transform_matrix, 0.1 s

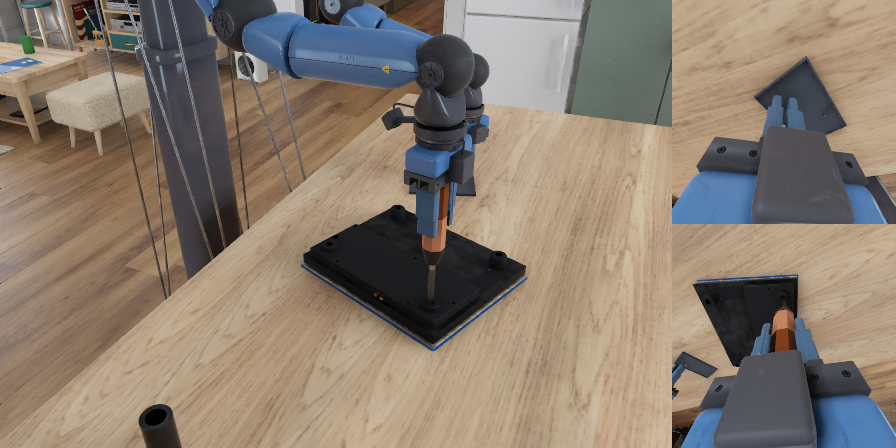R 616 -199 199, 1 0 -100, -8 -100 0, 31. L 452 280 39, 1 -1 -100, -35 -94 1, 9. Base. Camera 923 -855 638, -51 69 -52, 82 58 -4
right matrix: 0.997 -0.080 0.007 0.616 -0.080 -0.997 0.002 -0.199 0.007 -0.003 -1.000 0.199; gripper: 0.031
left matrix: 0.936 -0.351 0.009 0.452 -0.351 -0.936 -0.011 0.280 0.012 0.008 -1.000 0.039; gripper: 0.009
base: 0.000 0.000 0.000

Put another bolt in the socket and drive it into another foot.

right matrix: 0.997 -0.080 0.009 0.615 -0.080 -0.997 0.004 -0.199 0.008 -0.004 -1.000 0.191; gripper: 0.000
left matrix: 0.936 -0.351 0.008 0.452 -0.351 -0.936 -0.011 0.280 0.011 0.008 -1.000 0.039; gripper: 0.010
